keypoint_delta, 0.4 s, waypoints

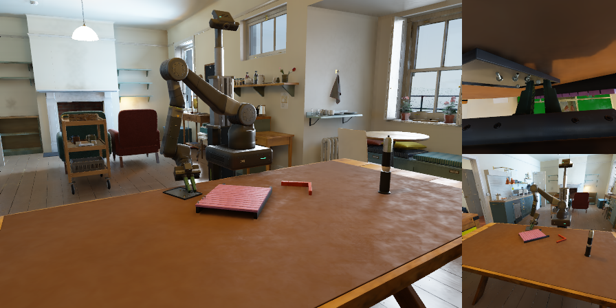R -172 397 1299, 29 57 -76, 93 0 36, 13. Base. Camera 415, 0 19 98, 100 1 0

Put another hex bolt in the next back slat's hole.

R501501499504500502496500499 B500500500
